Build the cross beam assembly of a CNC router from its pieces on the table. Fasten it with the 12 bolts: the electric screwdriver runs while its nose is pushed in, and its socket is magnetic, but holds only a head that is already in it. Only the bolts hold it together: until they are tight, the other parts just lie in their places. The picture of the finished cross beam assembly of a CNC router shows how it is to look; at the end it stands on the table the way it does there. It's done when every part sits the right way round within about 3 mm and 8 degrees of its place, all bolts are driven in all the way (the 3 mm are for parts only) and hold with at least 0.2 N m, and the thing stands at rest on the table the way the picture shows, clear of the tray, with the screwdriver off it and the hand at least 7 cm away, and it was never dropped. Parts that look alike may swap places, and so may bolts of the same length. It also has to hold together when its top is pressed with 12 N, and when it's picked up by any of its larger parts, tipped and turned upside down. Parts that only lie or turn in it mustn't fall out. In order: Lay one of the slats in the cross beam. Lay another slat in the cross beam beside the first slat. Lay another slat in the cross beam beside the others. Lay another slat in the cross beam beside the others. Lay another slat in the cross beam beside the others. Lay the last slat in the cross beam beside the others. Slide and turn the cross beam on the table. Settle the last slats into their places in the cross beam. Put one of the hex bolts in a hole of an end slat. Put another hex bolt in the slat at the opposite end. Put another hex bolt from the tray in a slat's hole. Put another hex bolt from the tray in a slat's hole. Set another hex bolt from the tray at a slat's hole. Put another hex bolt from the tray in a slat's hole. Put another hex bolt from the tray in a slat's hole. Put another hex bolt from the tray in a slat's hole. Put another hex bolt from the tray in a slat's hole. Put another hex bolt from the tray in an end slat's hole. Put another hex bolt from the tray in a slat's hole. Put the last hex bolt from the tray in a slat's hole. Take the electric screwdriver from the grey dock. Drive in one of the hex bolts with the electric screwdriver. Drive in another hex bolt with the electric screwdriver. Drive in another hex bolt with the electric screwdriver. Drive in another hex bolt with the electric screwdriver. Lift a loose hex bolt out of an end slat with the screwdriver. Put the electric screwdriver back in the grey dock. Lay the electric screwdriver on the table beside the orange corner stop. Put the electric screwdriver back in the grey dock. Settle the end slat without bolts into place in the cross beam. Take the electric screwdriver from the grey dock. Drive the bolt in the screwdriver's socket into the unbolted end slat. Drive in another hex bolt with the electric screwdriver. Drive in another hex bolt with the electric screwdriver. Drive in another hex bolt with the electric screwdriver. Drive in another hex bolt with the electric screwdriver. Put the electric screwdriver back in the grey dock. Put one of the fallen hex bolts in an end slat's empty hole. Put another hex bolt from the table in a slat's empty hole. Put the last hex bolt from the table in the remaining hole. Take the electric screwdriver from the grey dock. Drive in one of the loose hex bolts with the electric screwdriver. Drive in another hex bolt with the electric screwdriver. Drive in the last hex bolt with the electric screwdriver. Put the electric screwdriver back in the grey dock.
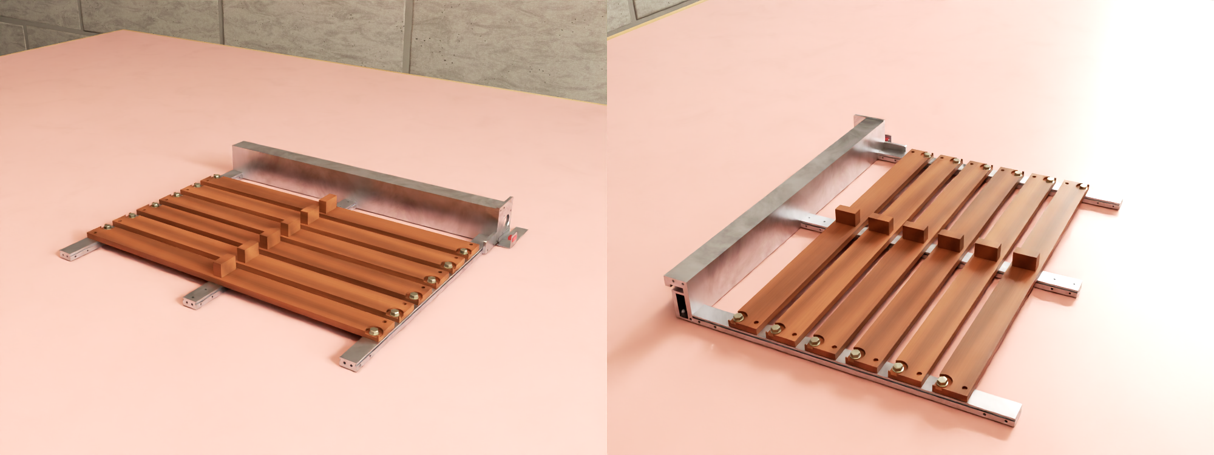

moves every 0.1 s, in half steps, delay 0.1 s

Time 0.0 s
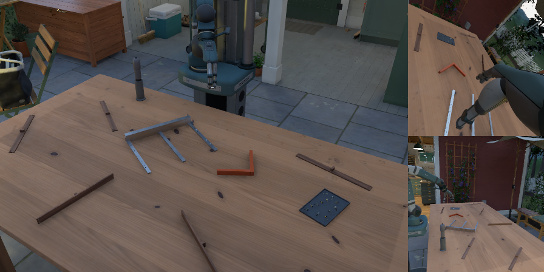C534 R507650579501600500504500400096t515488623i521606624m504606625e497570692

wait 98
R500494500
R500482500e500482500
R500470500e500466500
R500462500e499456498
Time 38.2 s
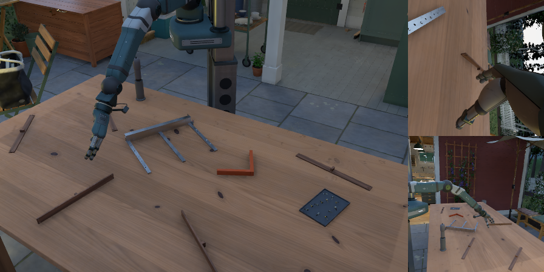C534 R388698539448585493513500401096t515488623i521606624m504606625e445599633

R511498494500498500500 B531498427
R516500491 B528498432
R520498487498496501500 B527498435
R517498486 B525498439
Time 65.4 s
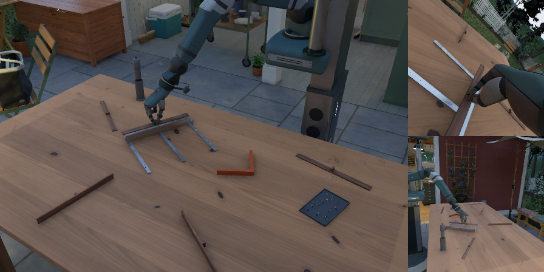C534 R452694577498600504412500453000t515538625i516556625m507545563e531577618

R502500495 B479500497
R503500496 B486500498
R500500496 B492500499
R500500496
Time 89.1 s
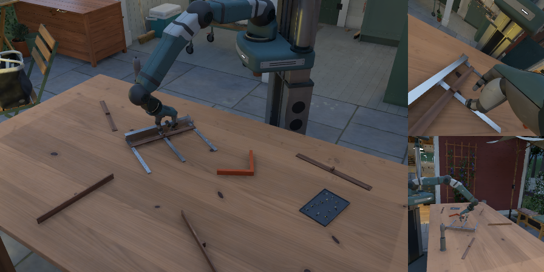C534 R461698568493599511585500552014t515526624i515567626m506543574e495593591

R491500512500504500500
R497500504
hold
hold
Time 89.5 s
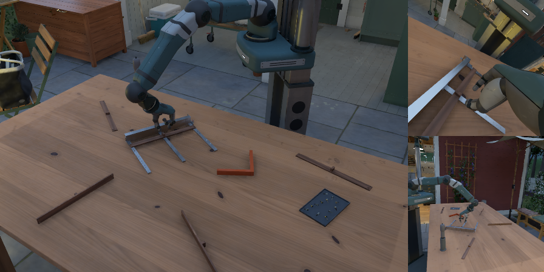C534 R459698570493599511586500550014t515526624i515567626m506543574e495593592

R500500500
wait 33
R498504505i500498499
R492514518500504500500t500504500i500494499m500500499
R486526528500506500500t500507499i501492498m500500497
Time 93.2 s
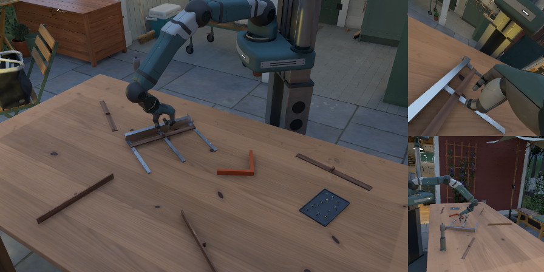C534 R459699570493599511586500550014t515526624i515567625m506543574e494593592

R486536528500506500500m500500497
R491540521500506500500t500499501i500503501m500500499
R497534511i499505502m500500502
R500526504
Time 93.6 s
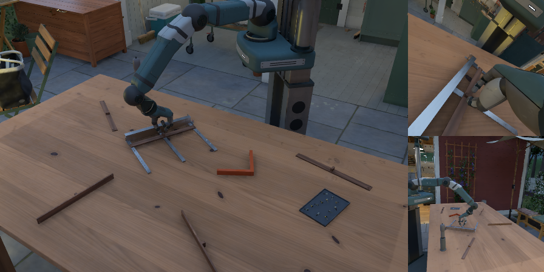C534 R457706576494599511589500546005t515531624i516561624m506543571e491598595

Rt500499500m500500502
Rm500501502
R502502499t500507500i500494500
Rt500506500
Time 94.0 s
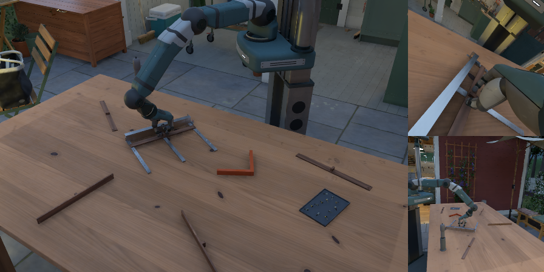C534 R457709576494599511589500546010t515529624i515565626m506544574e491601595

Rt500505500i501494500
Rt500505500i501493500
Rt500505500i501494500
Rt500505499i501492499
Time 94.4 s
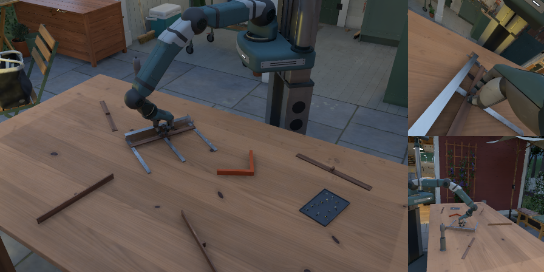C534 R457709576494599511589500546000t516535625i516557627m506544575e491600595

Rt500503498i501495498
Rt500507498i501492497m500500497
Rt500509497i501491496
Ri501493498m500500497
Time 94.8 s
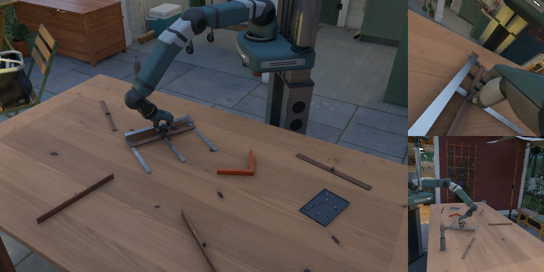C534 R457709576494599511589500546000t515538624i517553625m506544573e491601595

Rm500500497
Rm500500497
R500500500m500500497
Rm500500497
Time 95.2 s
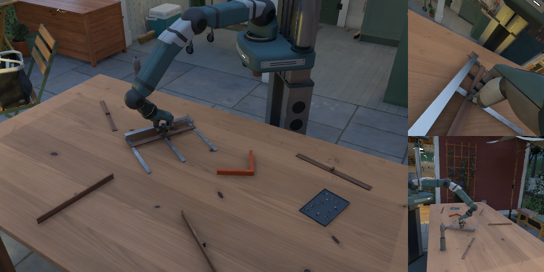C534 R457709576494599511589500546000t515538624i517553625m506544569e491600595

R500496500m500500497
R500492500m500500497
R500486500i501493497m500500497
R500478500m500500497
